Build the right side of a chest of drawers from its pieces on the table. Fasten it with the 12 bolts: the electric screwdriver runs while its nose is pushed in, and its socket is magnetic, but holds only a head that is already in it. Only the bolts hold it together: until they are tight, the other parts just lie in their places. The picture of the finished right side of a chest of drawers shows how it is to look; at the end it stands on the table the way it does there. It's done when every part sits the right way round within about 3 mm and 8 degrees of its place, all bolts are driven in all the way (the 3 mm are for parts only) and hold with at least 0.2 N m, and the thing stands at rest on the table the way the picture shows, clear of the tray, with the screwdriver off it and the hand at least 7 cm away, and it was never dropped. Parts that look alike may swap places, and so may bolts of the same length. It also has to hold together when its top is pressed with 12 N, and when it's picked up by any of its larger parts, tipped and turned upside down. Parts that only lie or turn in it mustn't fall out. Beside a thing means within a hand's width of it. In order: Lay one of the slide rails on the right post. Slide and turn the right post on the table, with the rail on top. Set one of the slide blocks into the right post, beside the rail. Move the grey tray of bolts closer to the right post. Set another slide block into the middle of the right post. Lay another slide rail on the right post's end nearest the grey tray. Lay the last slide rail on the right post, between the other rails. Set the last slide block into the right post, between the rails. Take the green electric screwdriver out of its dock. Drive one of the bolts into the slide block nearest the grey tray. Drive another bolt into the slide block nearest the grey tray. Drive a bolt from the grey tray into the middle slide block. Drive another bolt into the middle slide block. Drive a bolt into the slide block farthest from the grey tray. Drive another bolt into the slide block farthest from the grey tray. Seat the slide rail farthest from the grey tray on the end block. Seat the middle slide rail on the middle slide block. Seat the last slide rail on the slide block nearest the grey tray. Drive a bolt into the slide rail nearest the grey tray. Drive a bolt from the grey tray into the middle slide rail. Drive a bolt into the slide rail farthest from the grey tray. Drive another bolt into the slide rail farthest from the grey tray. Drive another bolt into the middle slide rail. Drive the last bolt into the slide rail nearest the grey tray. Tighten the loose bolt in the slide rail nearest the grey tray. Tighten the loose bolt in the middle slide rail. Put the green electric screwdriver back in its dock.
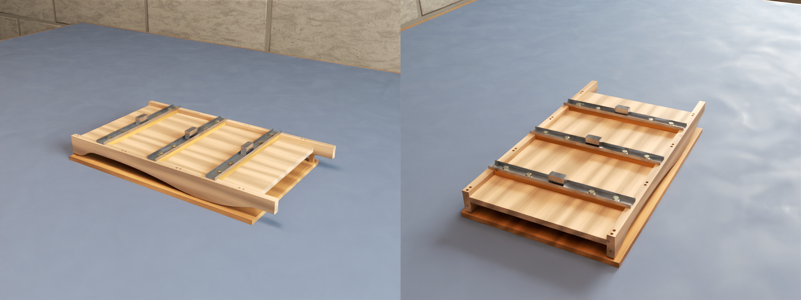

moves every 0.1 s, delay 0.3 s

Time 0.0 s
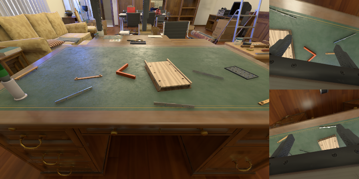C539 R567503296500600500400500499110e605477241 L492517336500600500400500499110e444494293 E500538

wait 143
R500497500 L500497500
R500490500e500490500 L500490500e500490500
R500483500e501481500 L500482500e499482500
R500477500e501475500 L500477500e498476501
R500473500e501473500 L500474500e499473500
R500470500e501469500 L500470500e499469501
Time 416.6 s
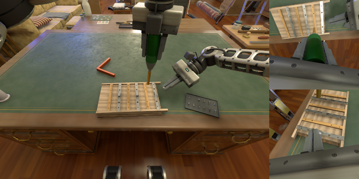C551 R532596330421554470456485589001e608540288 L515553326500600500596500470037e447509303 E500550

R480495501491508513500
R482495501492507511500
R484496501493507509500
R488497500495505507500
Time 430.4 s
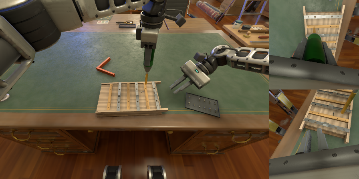C550 R543594326428563471451484585016e614534282 L514567342500600499481499402037e452521306 E500550

R522503497510491487500
R523505495509491487500
R523503496509492487503
R521505496509492487500
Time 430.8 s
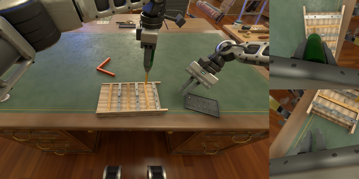C550 R553598325446580474437482576011e616530280 L514568342500600499481499402037e452521306 E500550

R521505497510492487500
R522504497510492487495
R523503497509492487500
R523503497509492487500
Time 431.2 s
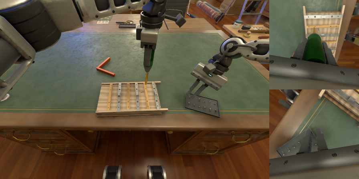C551 R563600323466592481425486564014e619527276 L514568342500600499481499402037e452521306 E500550

R521505498509492488500
R517510499507493490500e502497496
R512515499505496492500
R508517498503497495500
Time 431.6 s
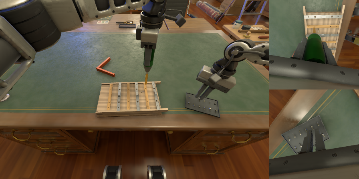C551 R573601322486599492416493553008e622525271 L514568342500600499481499402037e452521306 E500550

R504516497502498498500
R501511499501500499500
R499507499
R500503500
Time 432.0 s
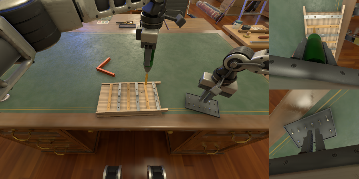C551 R578607321498600500411499546008e623526270 L514568342500600499481499402037e452521306 E500550

hold
hold
hold
hold
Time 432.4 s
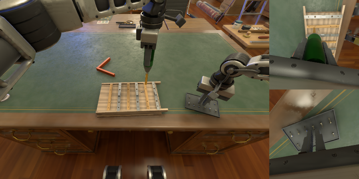C551 R579611321499600501411499546008e622527271 L514568342500600499481499402037e452521306 E500550

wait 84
R500498500 L499494500
R500495500500500500505 L499487500
R499491500 L493481499
R499488500 L486479496
R499486500 L473479494
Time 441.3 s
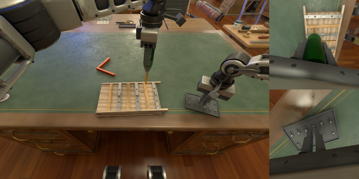C551 R579610321499600501411499546008e622527271 L514567342500600499481499402037e452521306 E500550

R498485500500501500500 L462482493
R491485502500504500500 L452488492
R484487504500507500503 L447494491
R474491506500511500500 L445497490500500500500
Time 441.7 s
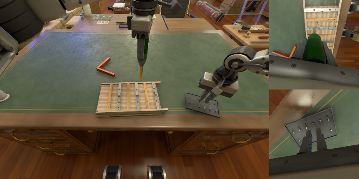C551 R578605321499600501411499546013e623525270 L505559340500600500481500402037e445517305 E500550

R467495507499515500495e482492526 L446497490
R462497508499517500500 L447497490
R460497509500518500500 L447497490e456501478
R459497508500518500500 L447496489
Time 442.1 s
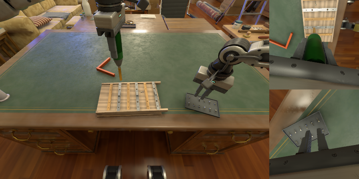C551 R570600323499600501418499557016e620523273 L483556336501600500480500402037e424517302 E500550

R458497510500518500500 L447495488
R458497510500518500500 L446495488
R458497509500518500500 L446497489
R459497509500519500500 L451498491
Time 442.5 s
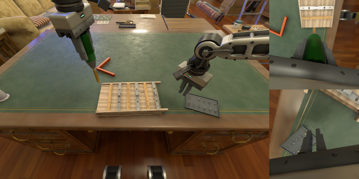C551 R552599327500600500436500577010e610521286 L460555331501600500480500402037e404518292 E500550

R459497510500519500500e465496520 L459498492
R459497510500518500500 L470498494e485501480
R458496508501518500500 L480498495
R462498507501517501500 L490498497500500500500
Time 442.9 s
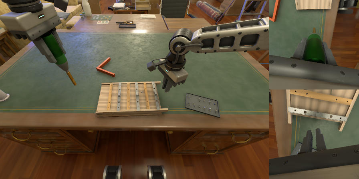C551 R533597331500600500460500592010e596520297 L438554326501600500480500402037e390521279 E500550

R469502507500514501500
R478507505500510500500
R486510502500507500500
R493510501500504500500
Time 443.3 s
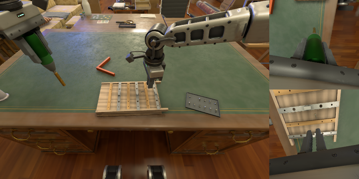C551 R516596334500600500485500599010e580519304 L430553324501600500480500402037e385520272 E500550

R498509501
R500505500
hold
R500500500
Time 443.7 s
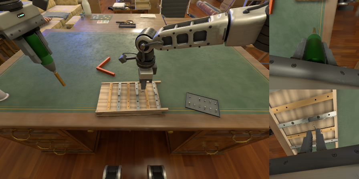C551 R511600335500600499495501600010e573521306 L430553324501600500480500402037e385520272 E500550

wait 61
R500501500
R500504500
R500508499
R500511499
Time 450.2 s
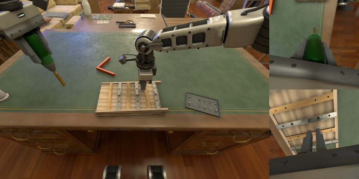C551 R511601335500600500494500600010e573522306 L430553324501600500480500402037e385520272 E500550

R500511499
R500510500
R499508501
R499507500
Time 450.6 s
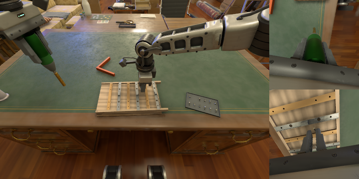C551 R511604335500600499494501600010e572524306 L430553324501600500480500402037e385520272 E500550

R499505500
R500504500
hold
hold
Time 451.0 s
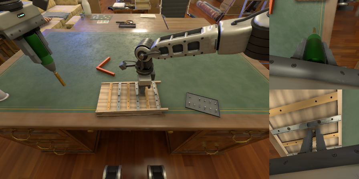C551 R510608335500600500494500600010e571526307 L430553324501600500480500402037e385520272 E500550

R500500500500500500490
hold
hold
hold
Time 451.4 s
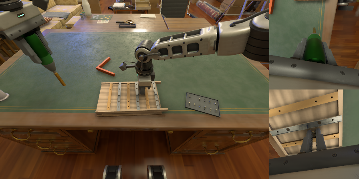C551 R510608335500600500494500600010e571527307 L430553324501600500480500402037e385520272 E500550

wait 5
R499500500
R498500500
R496501500
R495501500
R495500499
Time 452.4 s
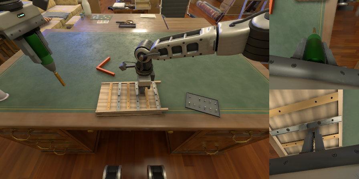C551 R510608335500600500494500600006e571527307 L430553324501600500480500402037e385520272 E500550

R497500499
hold
R500500500
hold
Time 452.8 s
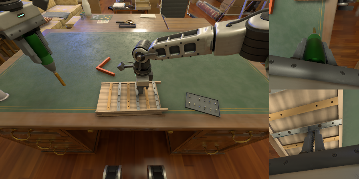C551 R508608335500600500494500600006e569527307 L430553324501600500480500402037e385520272 E500550

R500500500500500500514
R500500500500500500505
hold
hold
hold
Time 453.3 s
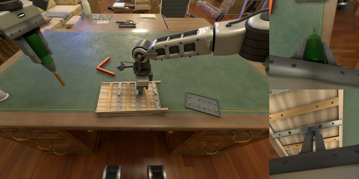C551 R508608335500600499494501600019e569527307 L430553324501600500480500402037e385520272 E500550

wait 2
R501500500
R502500500
R504500501
R504501501
R504501500
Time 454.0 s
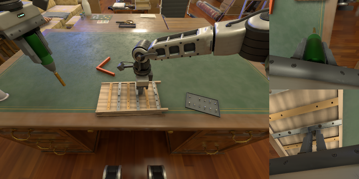C551 R508608335500600499494501600011e569527307 L430553324501600500480500402037e385520272 E500550

R504501500
hold
hold
R501501500500500500489
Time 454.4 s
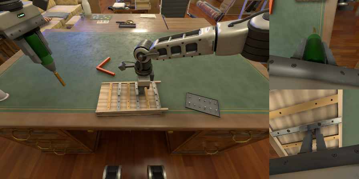C551 R510608335500600500494500600010e570527307 L430553324501600500480500402037e385520272 E500550

hold
R500501499
hold
hold
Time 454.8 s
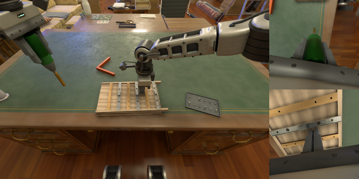C551 R510608335500600500494500600001e571527307 L430553324501600500480500402037e385520272 E500550

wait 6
R500497500
R500493500
R500488500
R500485500
R500487501e500490499
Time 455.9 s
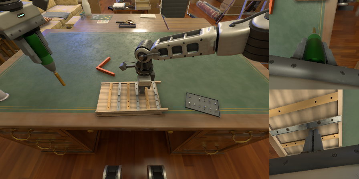C551 R510608335500600500494500600001e571527307 L430553324501600500480500402037e385520272 E500550

R500491501
hold
hold
hold
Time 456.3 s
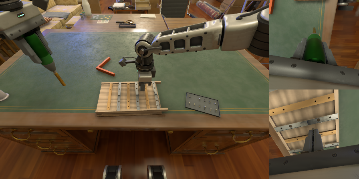C551 R510603335500600500494500600001e572523306 L430553324501600500480500402037e385520272 E500550

hold
hold
hold
hold
hold
R500499500
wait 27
R500498500
R500494500500500501500
R500490500500500503500
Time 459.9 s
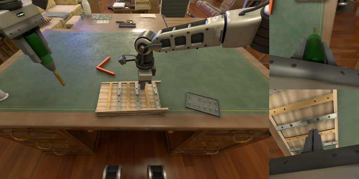C551 R510601335500600500494500600001e572522306 L430553324501600500480500402037e385520272 E500550

R501488499499500506500
R501489498498500510500
R501493498498499513500
R500496497498499516500 L503498500
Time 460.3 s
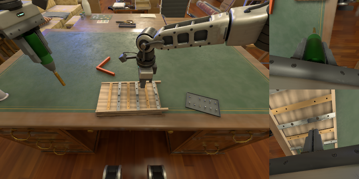C551 R510598336497600500494500600001e573521306 L430553324501600500480500402037e385520272 E500550

R500498497498499517500 L507498501
R501499498498499518500 L515498502
R501499498498499518500 L524498503
R501498498498498518500 L533498503
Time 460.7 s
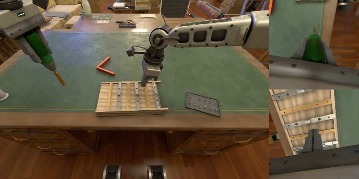C551 R510595335476597496493502600001e583523303 L431552324501600500480500402037e385520273 E500550

R501498497498498518500 L539498502
R502498497498499518500 L541498502e521490520
R502498498498499517500 L541499502e523484518
R502498498498499517500 L541498502
